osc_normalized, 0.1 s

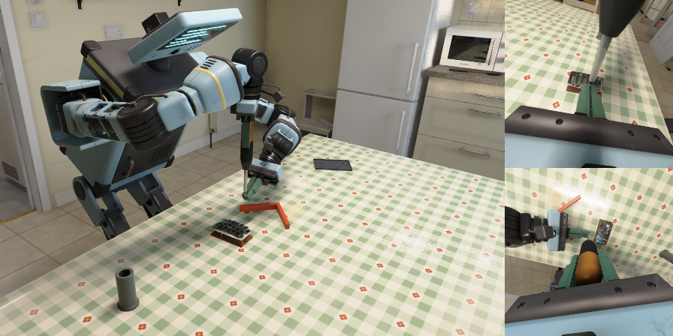R 493 -20 1037, -1 -1 -100, 49 -87 0, 34. L 491 -8 860, 6 -88 -47, -100 -7 0, 2. Base. Camera 1109 -866 1429, -52 74 -41, 81 59 3

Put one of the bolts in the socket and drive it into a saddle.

[0.000, 0.000, 0.000, 0.000, 0.000, 0.000, 1.00, -0.001, 0.003, 0.005, 0.000, 0.000, 0.000, 1.00, 0.000, 0.000, 0.000]
